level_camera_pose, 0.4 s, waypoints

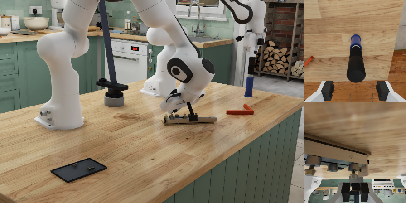R 107 467 1555, -42 78 46, -73 0 -68, 15. L 572 280 2114, -1 100 0, 65 1 76, 62. Camera 1295, 1 27 96, 100 -3 0
R527617639458578546427500432015 L643570779499600500565501576062

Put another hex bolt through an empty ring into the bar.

R515611623466582546420500440020
